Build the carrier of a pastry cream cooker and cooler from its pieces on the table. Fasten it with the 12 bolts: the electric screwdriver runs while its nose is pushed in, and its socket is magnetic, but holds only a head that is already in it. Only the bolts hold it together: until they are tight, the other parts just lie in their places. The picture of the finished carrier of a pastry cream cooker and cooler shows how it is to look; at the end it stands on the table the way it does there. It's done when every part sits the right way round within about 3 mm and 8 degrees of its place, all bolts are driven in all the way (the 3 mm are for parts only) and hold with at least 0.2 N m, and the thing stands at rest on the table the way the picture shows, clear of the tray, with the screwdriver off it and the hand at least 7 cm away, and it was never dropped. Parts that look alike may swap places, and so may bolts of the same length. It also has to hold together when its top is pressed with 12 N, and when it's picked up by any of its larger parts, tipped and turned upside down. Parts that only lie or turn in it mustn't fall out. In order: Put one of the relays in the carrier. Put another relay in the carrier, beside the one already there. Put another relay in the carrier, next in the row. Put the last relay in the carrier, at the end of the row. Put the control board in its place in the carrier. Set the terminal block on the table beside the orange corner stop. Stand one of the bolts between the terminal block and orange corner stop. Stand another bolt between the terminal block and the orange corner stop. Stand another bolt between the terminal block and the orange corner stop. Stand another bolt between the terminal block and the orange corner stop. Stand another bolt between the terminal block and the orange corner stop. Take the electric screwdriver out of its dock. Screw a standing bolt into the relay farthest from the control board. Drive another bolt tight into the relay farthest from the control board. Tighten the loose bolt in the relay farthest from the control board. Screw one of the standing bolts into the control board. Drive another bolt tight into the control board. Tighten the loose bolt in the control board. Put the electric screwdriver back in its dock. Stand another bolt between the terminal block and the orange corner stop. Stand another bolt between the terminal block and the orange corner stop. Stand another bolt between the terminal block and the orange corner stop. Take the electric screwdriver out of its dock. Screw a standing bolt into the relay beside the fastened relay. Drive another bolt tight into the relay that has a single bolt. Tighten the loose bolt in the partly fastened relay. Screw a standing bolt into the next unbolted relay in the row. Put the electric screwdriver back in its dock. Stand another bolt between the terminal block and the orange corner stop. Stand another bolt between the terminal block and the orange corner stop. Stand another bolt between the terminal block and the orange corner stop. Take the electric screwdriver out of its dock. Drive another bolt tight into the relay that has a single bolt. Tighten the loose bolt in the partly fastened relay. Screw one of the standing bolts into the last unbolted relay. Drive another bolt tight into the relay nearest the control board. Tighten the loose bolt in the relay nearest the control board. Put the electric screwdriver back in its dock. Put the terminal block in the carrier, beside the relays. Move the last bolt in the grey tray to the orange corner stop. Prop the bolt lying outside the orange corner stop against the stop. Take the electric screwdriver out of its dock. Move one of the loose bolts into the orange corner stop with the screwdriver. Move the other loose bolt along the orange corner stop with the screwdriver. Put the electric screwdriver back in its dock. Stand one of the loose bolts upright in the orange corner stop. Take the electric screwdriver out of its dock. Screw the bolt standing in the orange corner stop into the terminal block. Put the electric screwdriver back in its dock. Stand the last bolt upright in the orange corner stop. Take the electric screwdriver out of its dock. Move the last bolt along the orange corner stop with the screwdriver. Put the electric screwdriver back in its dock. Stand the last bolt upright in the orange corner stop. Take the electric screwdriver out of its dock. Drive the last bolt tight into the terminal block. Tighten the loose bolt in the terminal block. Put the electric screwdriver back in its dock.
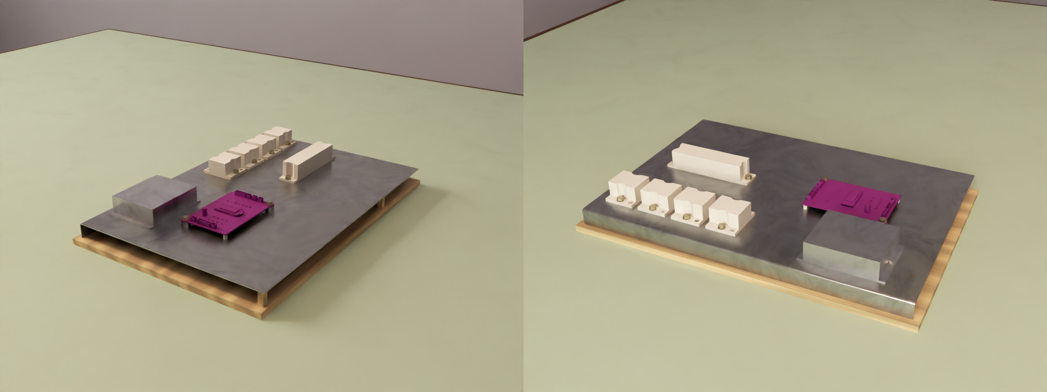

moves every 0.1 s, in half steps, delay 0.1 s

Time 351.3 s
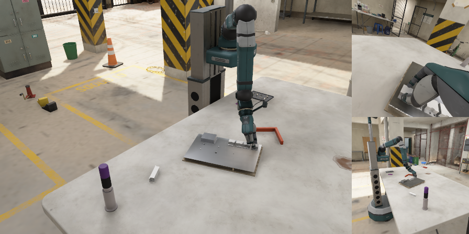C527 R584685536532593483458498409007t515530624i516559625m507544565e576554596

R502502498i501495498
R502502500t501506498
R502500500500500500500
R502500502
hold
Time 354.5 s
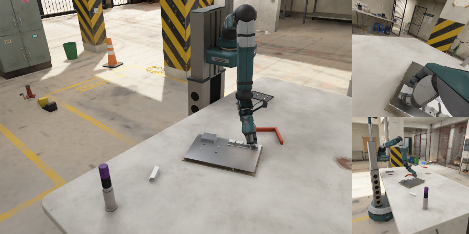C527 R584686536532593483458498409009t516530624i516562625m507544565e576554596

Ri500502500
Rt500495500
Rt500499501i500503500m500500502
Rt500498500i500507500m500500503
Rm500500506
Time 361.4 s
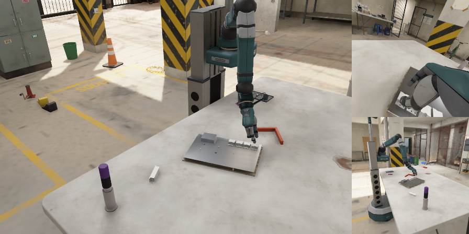C527 R584676536532593483458498409019t515523624i515571625m506543574e576545600

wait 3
Rt500499500i500501500
Rt500493502i499509502
Rt500480502i500519502
Rt501473500i500529499
Rt501472497i501526496
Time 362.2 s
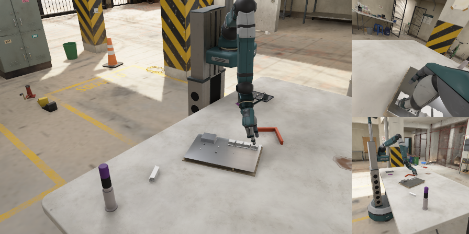C527 R584676536532593483458498409044t515507626i515589627m506544574e576545600

Rt500481497
Rt500489498
hold
Ri500501500
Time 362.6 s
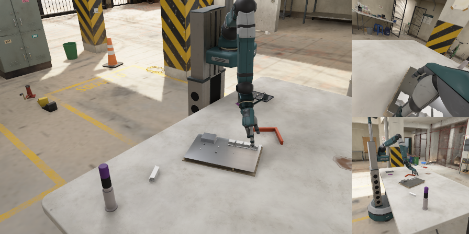C527 R584676536532593483458498409072t515488623i515606623m506544574e576545600

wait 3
R502498500t500506502i500494502
R522496503500494502500t500516501i500481498
R549492511500486502500
R576488519501480504500t500511499i500487493
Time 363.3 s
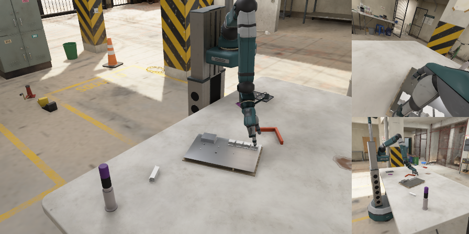C527 R587676536532593484461497408056t516497625i515593625m506544574e577545600

R593486526501476504500t500507494i501488484
R601484529501474504500t500510487i501489486
R606486532501474504500t500511483i501490490
R606488538502474502500t500510487i501491498
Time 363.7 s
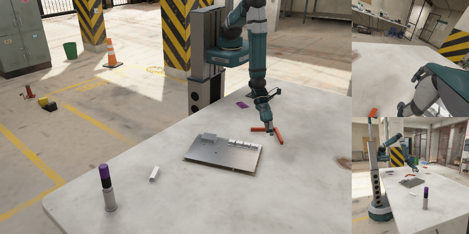C527 R610672543531595491481497402031t516513614i517575608m506544574e590541604

R603492541502474502500t501511493i501488500
R600496545501474504500t501510498i501489500
R598498549499474504500t501511499i500495500
R593498554500474502500i500497500
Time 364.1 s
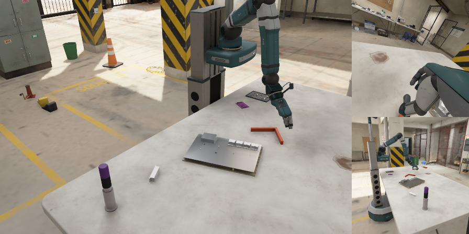C527 R628671551530595497498497400016t517523607i518564608m506544574e599539607

R590500562500474502500t501505500i500499500
R587502565499474504500t500497500i501497499
R585502567501474504500t500501498i501493497m500500498
R583500569502474502500t500508495i502488493m500500497
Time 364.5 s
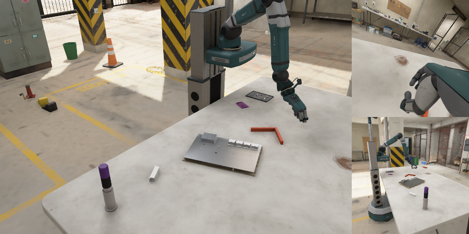C527 R646671564527596502518497402010t517528607i518562608m506543574e609538613

R582500573500474502500t501513494i502487493m500500497
R582500575500472502500t500498502i499505503m500500502
R582500577500472502500t500496503i498510505m500500502
R575500580500472502500t500495504
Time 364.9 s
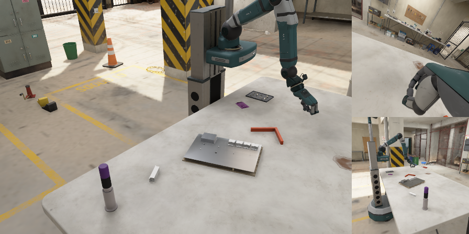C527 R665671582523597508540498408003t518532605i519558606m506543573e622538622

R571500583500472502500m500500501
R566498585500472502500
R564498586500472502500
R564500590500472502500
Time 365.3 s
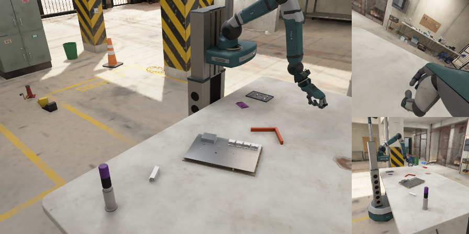C527 R679671600519598511558498419006t518532606i518563607m506543574e630537631

R563500594500472502500
R559500594500472502500
R555500593500472502500
R549502596498472502500
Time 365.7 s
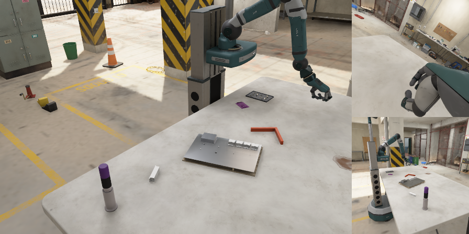C527 R692672619514598513574499433006t518532606i518563607m506543574e637537642

R544504601498472502500
R539506605500472502500
R533508604500474502500
R529512605498474502500
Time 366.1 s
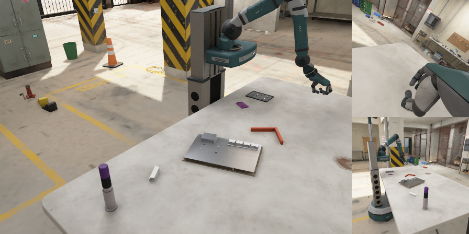C527 R700673641509599514586499449006t518532606i518563607m506543574e643538653

R525518605498472502500
R519522602498474502500
R512522595498476502500
R505518576500482502500
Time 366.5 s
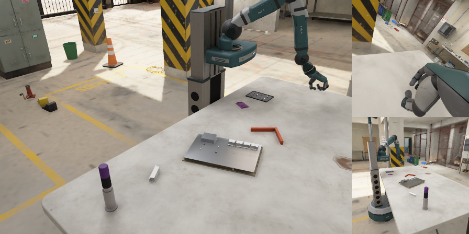C527 R703677659506599513594499465006t518532606i518563607m506543574e646540662

R504512555500488500500
R503508533500492500500
hold
hold
